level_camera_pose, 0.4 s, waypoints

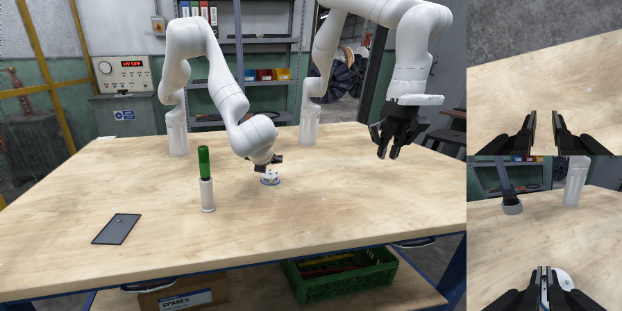R 105 331 699, 22 57 79, 96 1 -27, 6. L 433 244 567, 0 100 0, -100 0 8, 24. Camera 415, -1 40 92, 100 2 0
R526583425522557579596501473006 L608561392500600500400500508024

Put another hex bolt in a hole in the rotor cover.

R526585425522558579596501472005
